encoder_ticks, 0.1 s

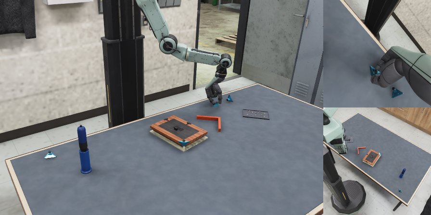R joints -50 19 62 8 -93 -144, 389 358 31, 39 9 -92, -89 -22 -40, 13, tips 20 33 149, 20 79 150, 8 52 90, -13 48 80. Torso joints 794. Base. Camera 1615 -898 836, -74 51 -44, 56 83 1
1484,2266,2759,2137,994,405,13,20,33,149,20,79,150,8,52,90,-13,48,80,794,0,0,2048

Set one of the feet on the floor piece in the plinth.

1484,2266,2760,2137,993,405,10,20,36,149,21,75,150,8,52,89,-13,48,79,794,0,0,2048
